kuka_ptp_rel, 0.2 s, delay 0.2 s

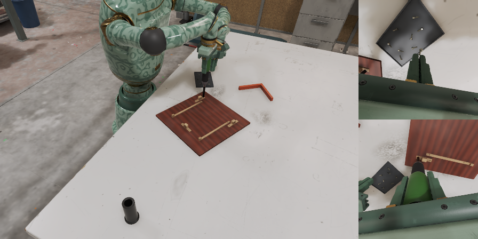R joints 119 31 -99 106 135 -103 106, 483 -107 179, -1 0 -100, 0 -100 0, 36. L joints 87 33 -82 111 115 -105 81, 454 86 64, -6 -14 -99, 47 87 -15, 2. Torso joints 217. Base. Camera 815 -1074 792, -32 66 -68, 90 44 0

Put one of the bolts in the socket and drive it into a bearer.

R: PTP_REL {A1 -0.03, A2 0.05, A3 0.01, A4 -0.01, A5 -0.02, A6 0.00, A7 -0.05}
R: GRIP(0.8)
L: PTP_REL {A1 -0.63, A2 -2.58, A3 0.59, A4 -6.98, A5 1.63, A6 6.06, A7 10.51}
L: GRIP(0.0)
